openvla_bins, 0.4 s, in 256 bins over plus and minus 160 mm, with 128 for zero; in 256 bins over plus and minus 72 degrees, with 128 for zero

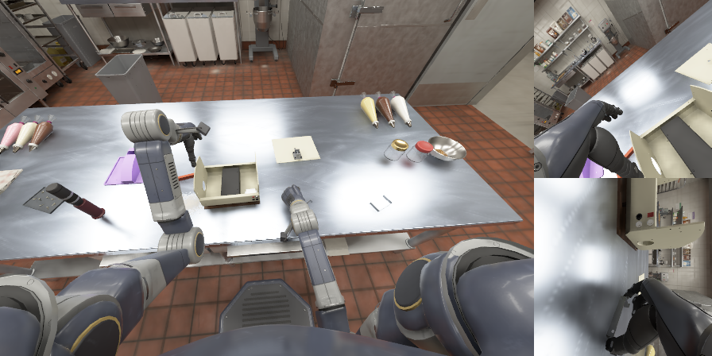R 128 88 753, 50 6 86, -67 -60 44, 49, tips 15 2 125, 15 89 126, 6 43 65, -9 40 57, -21 40 52. L -243 -97 608, -1 52 85, 7 85 -52, 96, tips 15 12 123, 21 -106 124, 4 -106 125, -13 -107 122, -28 -104 102. Base. Camera 672, 0 -59 -80

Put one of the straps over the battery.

129 118 116 103 107 144 92 129 128 128 128 128 128 128 129 127 127 129 128 128 129 127 128 128 128 128 128 128 255 128 128 128 128 128 128 128 128 128 128 128 128 128 128 128 128 128 128
